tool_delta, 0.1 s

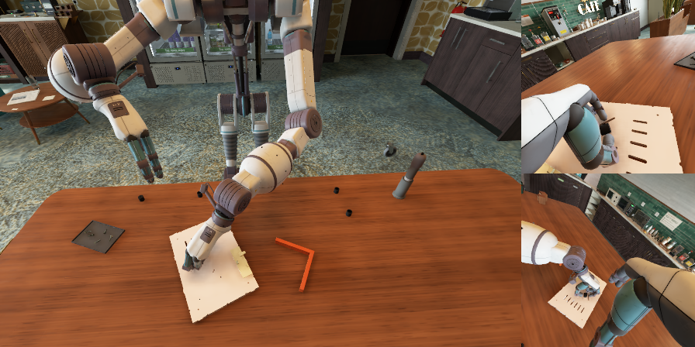R -312 397 488, 1 100 0, 57 -1 -82, 119, tips 21 -13 152, 30 130 154, 6 130 154. L -205 713 375, -21 97 11, 45 0 89, 19, tips 24 -31 133, 25 -86 135, 9 -54 93. Base. Camera 1487, -1 68 73, 100 2 0

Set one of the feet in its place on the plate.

R500500500t500500500i500500500m500500500 L499500502500520500499t500500500i500500500m500500500 B500500500
